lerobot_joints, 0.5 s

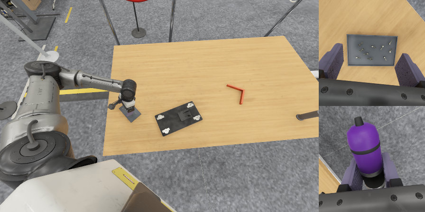R joints -6 130 -68 120 38 -1 -46, 192 -635 980, 22 -14 -96, -92 -37 -16, 36. L joints 54 68 -87 124 77 -93 38, 285 342 875, -40 15 -91, 34 94 0, 94. Torso joints 382. Base. Head 34 68. Camera 207 31 1506, 30 20 -93, 56 -83 0
{"right_j1.pos": -5.5, "right_j2.pos": 129.9, "right_j3.pos": -68.2, "right_j4.pos": 120.3, "right_j5.pos": 38.4, "right_j6.pos": -0.7, "right_j7.pos": -46.2, "right_grip.pos": 38, "left_j1.pos": 54.0, "left_j2.pos": 68.1, "left_j3.pos": -87.0, "left_j4.pos": 124.0, "left_j5.pos": 76.9, "left_j6.pos": -92.7, "left_j7.pos": 37.9, "left_grip.pos": 100, "t1.pos": 382.1, "forward.pos": 0.0, "left.pos": 0.0, "turn_left.pos": 0.0, "pan.pos": 33.9, "tilt.pos": 68.5}

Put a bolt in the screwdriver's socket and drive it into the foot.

{"right_j1.pos": 15.0, "right_j2.pos": 123.0, "right_j3.pos": -74.6, "right_j4.pos": 123.3, "right_j5.pos": 18.5, "right_j6.pos": -12.5, "right_j7.pos": -41.3, "right_grip.pos": 0, "left_j1.pos": 54.0, "left_j2.pos": 68.0, "left_j3.pos": -87.0, "left_j4.pos": 123.9, "left_j5.pos": 76.8, "left_j6.pos": -92.7, "left_j7.pos": 37.9, "left_grip.pos": 100, "t1.pos": 382.9, "forward.pos": 0.0, "left.pos": 0.0, "turn_left.pos": 0.0, "pan.pos": 33.9, "tilt.pos": 68.5}
